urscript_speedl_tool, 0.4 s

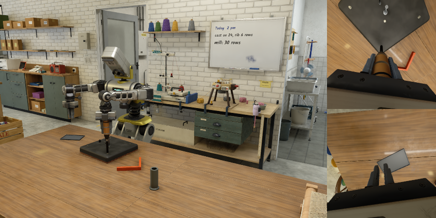R -692 524 1904, 0 100 0, 92 0 -38, 14. L -328 486 1448, -1 100 0, 100 1 2, 35. Base. Camera 666, 0 24 97, 100 0 0

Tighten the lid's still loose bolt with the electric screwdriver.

speedl(in_tool([0.000, 0.000, 0.000, 0.00, 0.00, 0.00]), a=5) # right
rq_move(223) # right
speedl(in_tool([-0.002, 0.002, 0.016, 0.00, 0.00, 0.00]), a=5) # left
rq_move(196) # left
set_base([0.000, 0.000, 0.000])
